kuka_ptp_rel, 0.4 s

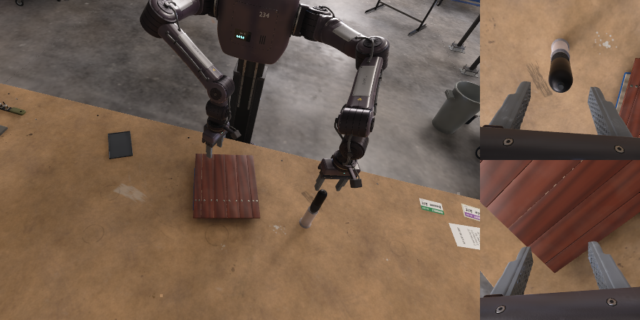R joints 100 12 -122 90 -60 10 -82, 477 -36 158, 0 0 -100, 94 -34 0, 60. L joints 104 38 -120 56 -79 21 122, 606 382 261, 0 1 -100, 26 -97 0, 62. Torso joints 795. Base. Camera 1228 114 1038, -64 -4 -77, -21 97 12

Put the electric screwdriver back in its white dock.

END
